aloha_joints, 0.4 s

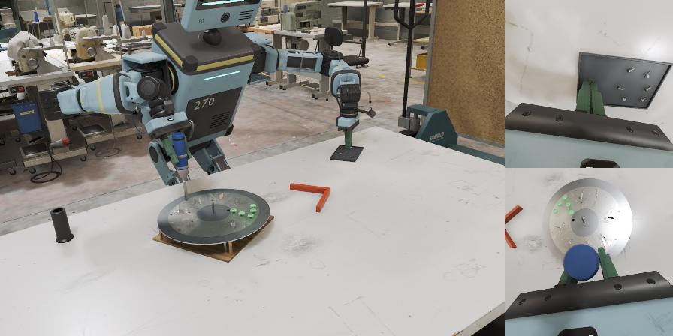R joints 119 88 -80 129 -105 74 -136, 468 -401 188, 50 0 -86, 0 -100 0, 34. L joints 107 61 -90 103 -99 79 60, 496 340 15, 1 0 -100, 28 -96 1, 2. Torso joints 357. Base. Camera 1489 -1026 645, -69 60 -39, 67 74 -6
[1.867, 1.060, -1.577, 1.805, -1.732, 1.387, 1.053, 0.02, 2.075, 1.529, -1.399, 2.260, -1.840, 1.294, -2.372, 0.31, 0.357, 0.000, 0.000, 0.000]

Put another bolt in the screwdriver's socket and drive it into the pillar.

[1.866, 1.061, -1.577, 1.806, -1.732, 1.386, 1.053, 0.00, 2.080, 1.526, -1.392, 2.257, -1.830, 1.304, -2.375, 0.00, 0.357, 0.000, 0.000, 0.000]
